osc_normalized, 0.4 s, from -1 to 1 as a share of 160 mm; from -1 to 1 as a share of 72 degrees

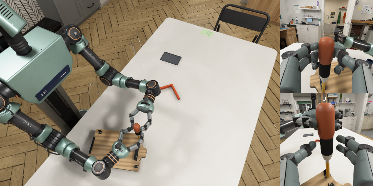R 603 17 218, 19 98 1, 98 -19 1, 44, tips 0 -31 145, 12 30 147, -12 30 147. L 604 30 265, 15 -99 -2, -99 -15 0, 27, tips 0 22 144, 12 -22 146, -12 -23 146. Base. Camera 833 -250 1088, -32 46 -83, 86 51 -5

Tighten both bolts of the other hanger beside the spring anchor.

[0.000, 0.000, 0.000, 0.000, 0.000, 0.000, 0.31, 0.000, 0.000, 0.000, 0.000, 0.000, 0.000, 0.000, 0.000, 0.000, 0.000, 0.000, 0.000, 0.000, 0.000, 0.000, 0.81, 0.000, 0.000, 0.000, 0.000, 0.000, 0.000, 0.000, 0.000, 0.000, 0.000, 0.000, 0.000]
